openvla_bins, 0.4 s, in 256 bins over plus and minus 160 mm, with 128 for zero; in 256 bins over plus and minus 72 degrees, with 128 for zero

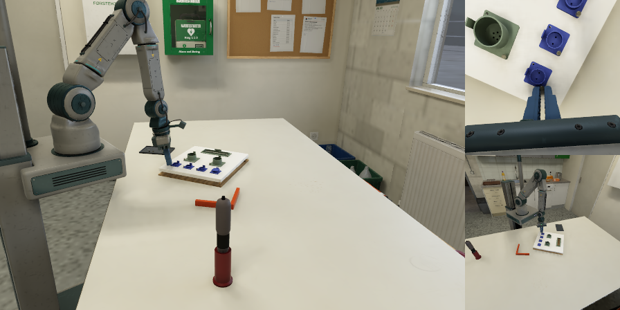R -260 27 1424, 15 92 36, 13 35 -93, 6. Base. Camera 569, 2 -94 -34

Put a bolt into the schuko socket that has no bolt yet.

128 129 128 128 128 128 0 128 128 128
